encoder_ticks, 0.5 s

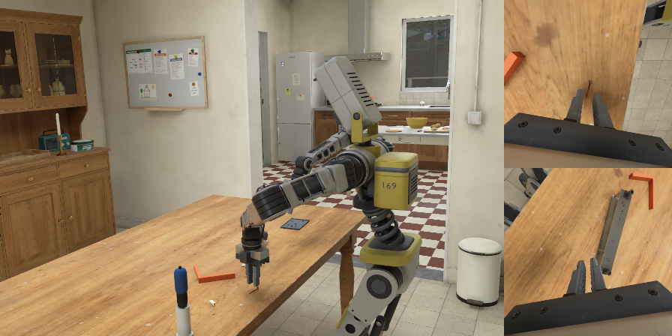R joints 104 54 -120 121 -92 44 -75, 404 -132 915, 19 40 -90, 60 68 43, 10. L joints 78 74 -110 121 -110 65 -52, 322 314 799, 1 0 -100, -97 22 -1, 18. Torso joints 408. Base. Camera -454 1612 1481, 50 -85 -19, -87 -50 -4
3234,2668,688,3430,999,2552,1197,10,2937,2894,797,3419,793,2787,1461,18,408,0,0,2048

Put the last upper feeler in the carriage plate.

3235,2668,688,3430,999,2552,1197,10,2901,2871,785,3387,766,2748,1476,18,408,0,0,2048
